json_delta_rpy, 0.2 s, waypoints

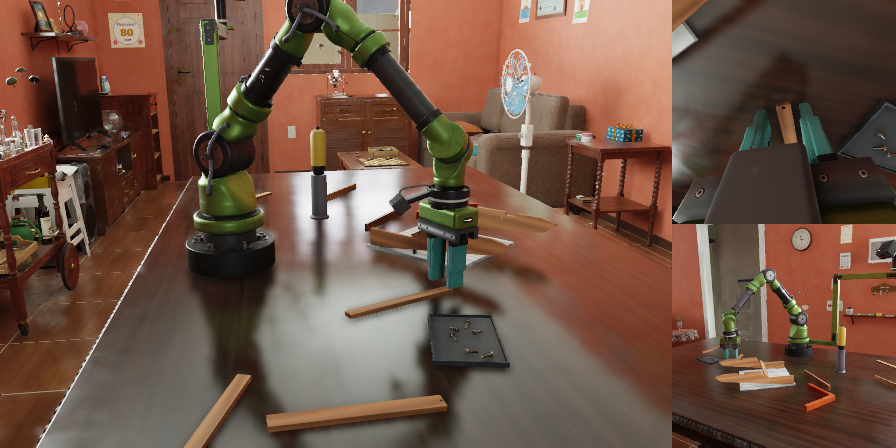R 363 -216 29, 0 0 -100, 39 -92 0, 36. Camera 73 -1130 382, 11 96 -27, 99 -12 -2

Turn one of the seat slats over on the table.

{"arm": {"position": {"x": -18.1, "y": -7.1, "z": 0.0}, "rotation": {"roll": 0.1, "pitch": 0.0, "yaw": 0.0}}}
